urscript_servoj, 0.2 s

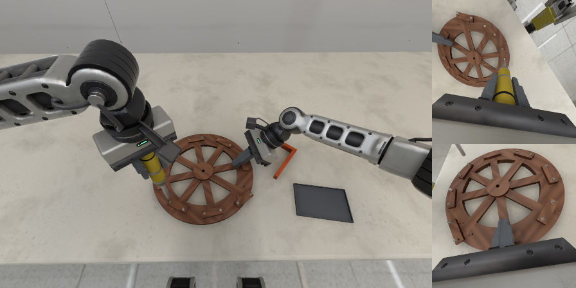R joints 51 34 -78 75 106 -57 -81, 433 -65 26, -15 66 -74, 97 23 0, 0. L joints 71 42 -75 131 -99 101 -57, 311 126 206, 0 0 -100, -60 80 0, 30. Torso joints 442. Base. Head 0 53. Camera 113 0 546, 60 0 -80, 0 -100 0
servoj([0.8980, 0.5904, -1.3690, 1.3135, 1.8503, -1.0000, -1.4149]) # right
rq_move(255) # right
servoj([1.2382, 0.7347, -1.3065, 2.2856, -1.7355, 1.7585, -0.9938]) # left
rq_move(186) # left
set_torso([0.442])
set_base([0.000, 0.000, 0.0000])
set_head([0.0015, 0.9252])

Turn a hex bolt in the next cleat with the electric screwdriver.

servoj([0.8929, 0.5825, -1.3765, 1.3021, 1.8427, -0.9972, -1.4150]) # right
servoj([1.2673, 0.7403, -1.3354, 2.2896, -1.7194, 1.7365, -0.9857]) # left
rq_move(209) # left
set_torso([0.440])
set_base([0.000, 0.000, -0.0002])
set_head([0.0001, 0.9252])
